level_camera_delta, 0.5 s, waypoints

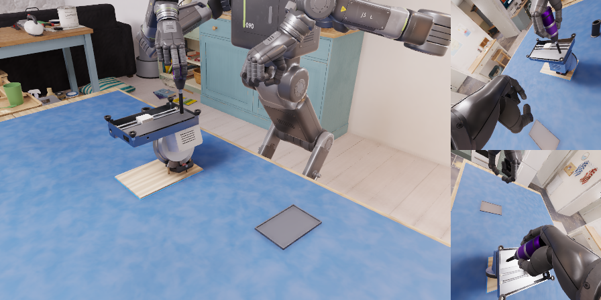R -127 307 998, 4 100 1, 17 0 -99, 27, tips 14 28 124, 25 70 125, 6 71 125, -10 43 56, -22 42 51. L 89 300 844, 0 100 0, 99 0 17, 3, tips 18 -33 106, 18 -60 108, 7 -43 74, -10 -40 66, -22 -39 59. Base. Camera 621, 0 49 87, 100 0 0

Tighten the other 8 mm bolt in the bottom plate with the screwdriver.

R500500501500486500485t504532487i497486496m499481492r500500500l500500500 L500500500500500500499t500500500i500501500m499500500r500500499l500500500 B500500500
